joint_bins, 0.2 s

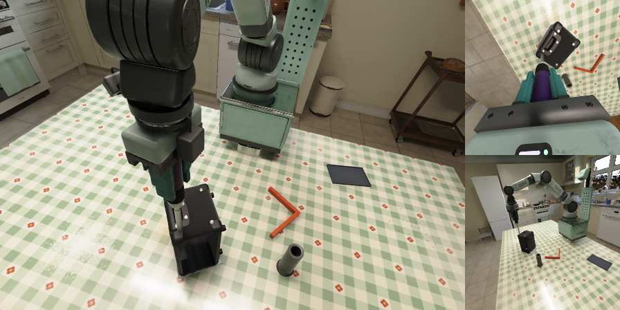R joints 12 37 17 71 -10 73 -77, 568 -50 364, 0 0 -100, -99 14 0, 30. Camera 764 76 651, -70 -14 -70, -28 95 9

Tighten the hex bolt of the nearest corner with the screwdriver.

128 128 128 129 128 126 128 0
